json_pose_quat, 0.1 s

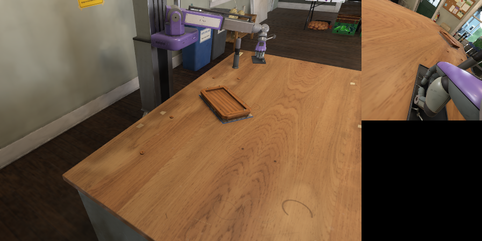R 628 349 2, 10 2 -99, 22 -98 0, 0, tips 18 36 104, 19 60 104, 6 36 87, -9 31 78, -18 32 70. Base. Camera 1133 -1475 698, -47 67 -58, 82 57 -2
{"arm": {"position": [0.628, 0.349, 0.002], "rotation": [0.006, -0.992, -0.111, -0.053], "gripper": 0.000, "thumb": [0.018, 0.036, 0.104], "index": [0.019, 0.060, 0.104], "middle": [0.006, 0.036, 0.087], "ring": [-0.009, 0.031, 0.078], "little": [-0.018, 0.032, 0.070]}, "base": [0.000, 0.000, 0.000]}

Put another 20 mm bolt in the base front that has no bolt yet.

{"arm": {"position": [0.627, 0.348, -0.004], "index": [0.019, 0.059, 0.105]}}
